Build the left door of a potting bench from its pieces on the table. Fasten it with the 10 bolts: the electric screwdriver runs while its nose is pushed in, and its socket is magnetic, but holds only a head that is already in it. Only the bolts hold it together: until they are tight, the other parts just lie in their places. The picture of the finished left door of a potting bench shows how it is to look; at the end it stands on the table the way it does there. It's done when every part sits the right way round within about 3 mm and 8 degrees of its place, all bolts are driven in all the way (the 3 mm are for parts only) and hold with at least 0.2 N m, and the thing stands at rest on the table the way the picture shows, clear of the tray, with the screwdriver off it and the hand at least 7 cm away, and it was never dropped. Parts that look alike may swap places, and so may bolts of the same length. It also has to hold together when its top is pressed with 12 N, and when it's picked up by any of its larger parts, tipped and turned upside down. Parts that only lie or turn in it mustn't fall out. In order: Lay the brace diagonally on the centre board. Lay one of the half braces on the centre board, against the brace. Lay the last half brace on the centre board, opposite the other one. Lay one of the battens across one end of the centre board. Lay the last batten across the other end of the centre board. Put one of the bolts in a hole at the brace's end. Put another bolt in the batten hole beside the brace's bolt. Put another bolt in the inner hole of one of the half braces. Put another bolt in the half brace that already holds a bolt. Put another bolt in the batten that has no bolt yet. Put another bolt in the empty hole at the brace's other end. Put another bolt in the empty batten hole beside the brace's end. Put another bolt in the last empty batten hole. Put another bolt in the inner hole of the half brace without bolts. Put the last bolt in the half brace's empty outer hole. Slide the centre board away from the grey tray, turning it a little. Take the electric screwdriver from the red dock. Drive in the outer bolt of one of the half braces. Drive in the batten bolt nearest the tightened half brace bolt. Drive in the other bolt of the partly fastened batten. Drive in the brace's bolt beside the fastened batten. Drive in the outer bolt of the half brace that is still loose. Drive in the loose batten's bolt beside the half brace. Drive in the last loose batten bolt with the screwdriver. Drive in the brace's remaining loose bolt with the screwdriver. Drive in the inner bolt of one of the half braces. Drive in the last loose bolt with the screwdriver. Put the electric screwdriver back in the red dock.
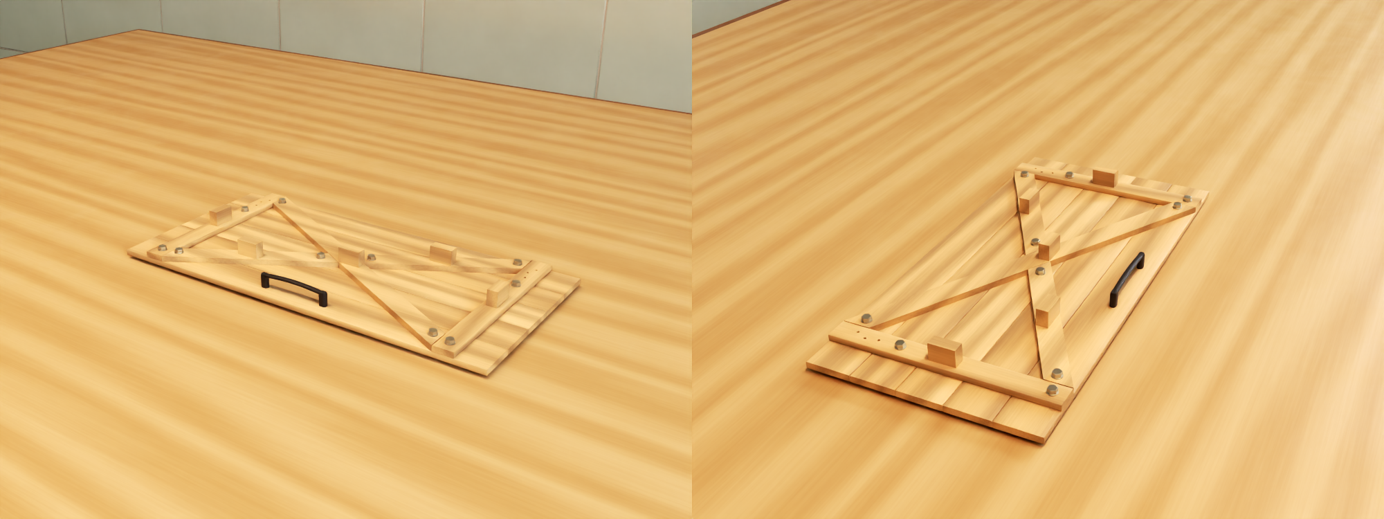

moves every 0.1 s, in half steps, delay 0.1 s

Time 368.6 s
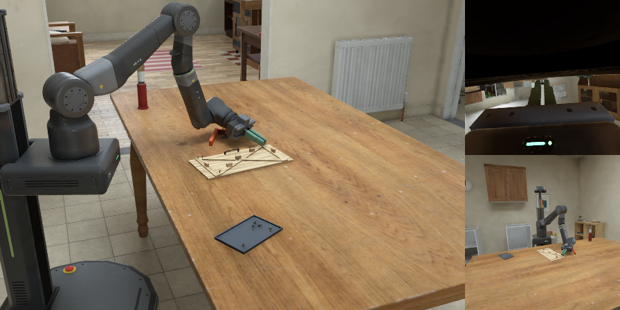C523 R528662651577533446558498582006e457558660

hold
hold
hold
R497498499
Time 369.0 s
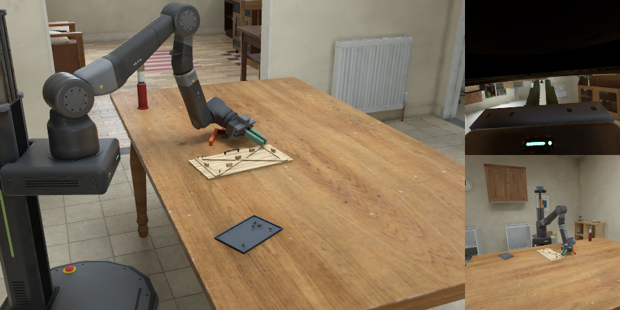C523 R528662651577533446558499582010e458558660

hold
hold
hold
hold
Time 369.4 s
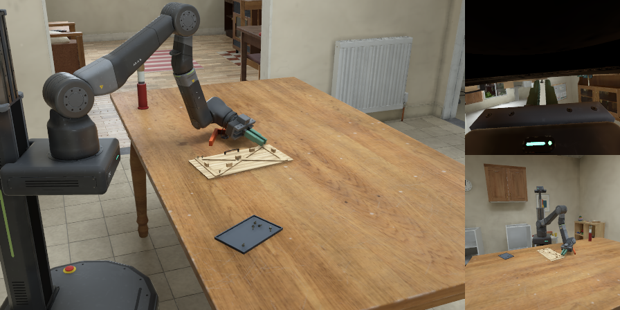C523 R528661651577533446558499582010e457558660

hold
hold
hold
hold
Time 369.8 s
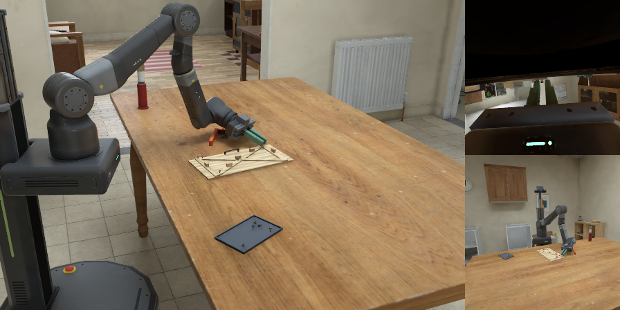C523 R528661651577533446558499582010e457558660

hold
hold
hold
hold
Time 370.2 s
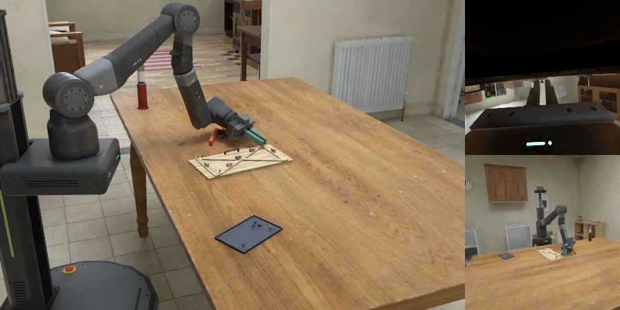C523 R528661651577533446558499582010e457558660

hold
hold
hold
hold
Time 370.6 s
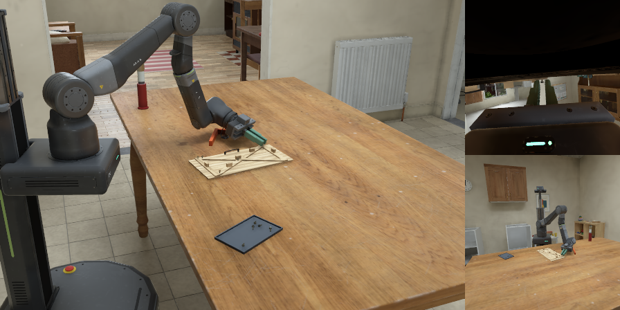C523 R528661651577533446558499582010e457558660

hold
hold
hold
hold
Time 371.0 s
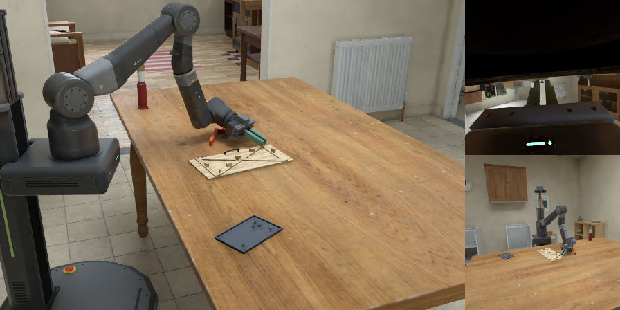C523 R528661651577533446558499582010e457558660

hold
hold
hold
hold
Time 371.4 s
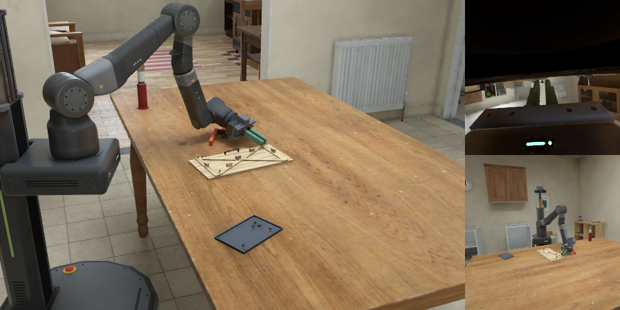C523 R528661651577533446558499582010e457558660

hold
hold
hold
hold
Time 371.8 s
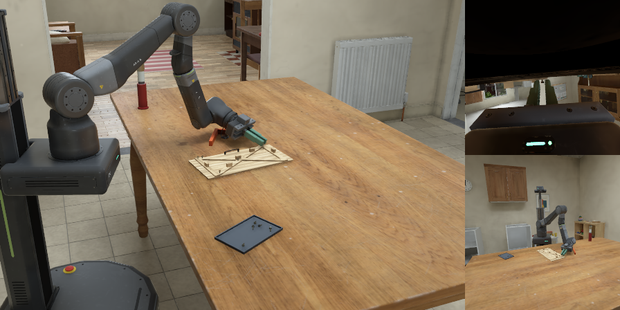C523 R528661651577533446558499582010e457558660

hold
hold
hold
hold
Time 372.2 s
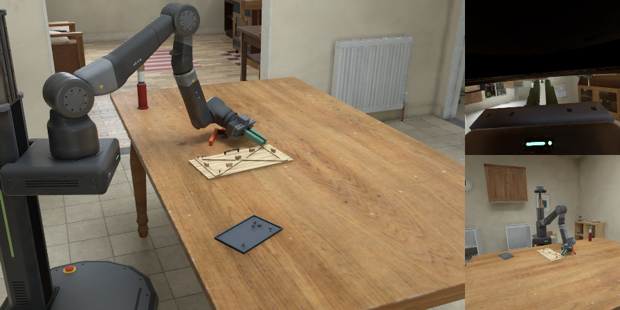C523 R528661651577533446558499582010e457558660

hold
hold
hold
hold
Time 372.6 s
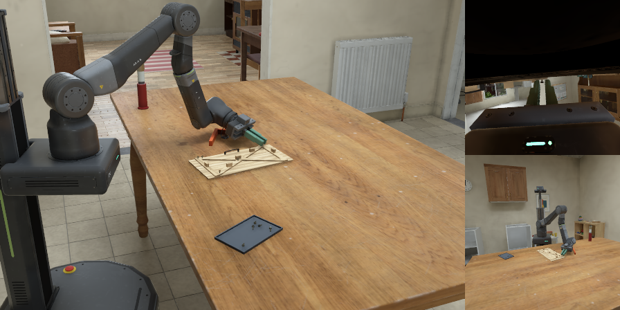C523 R528661651577533446558499582010e457558660

hold
hold
hold
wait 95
R497494499
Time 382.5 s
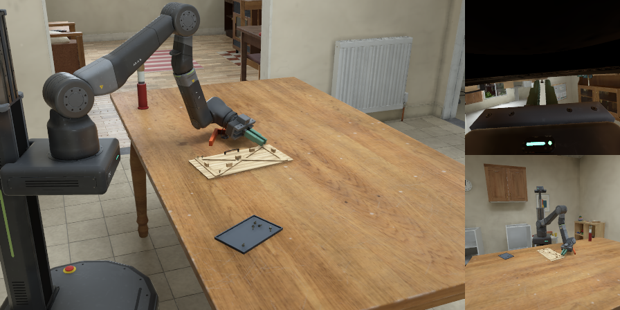C523 R528661651577533446558499582010e457558660

R497484499
R497472497
R497464492504502499500
R499460485511506496500
